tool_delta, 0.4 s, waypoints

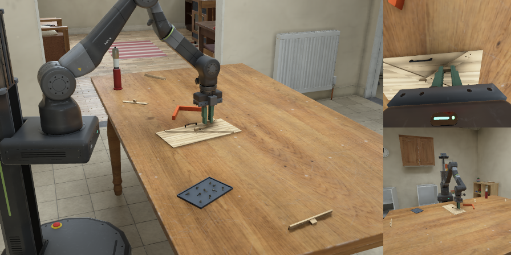R 68 629 1554, 1 100 0, 86 0 50, 17. Base. Camera 1420, 0 39 92, 100 0 0

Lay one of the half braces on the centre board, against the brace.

R498499503500500500493 B500500500
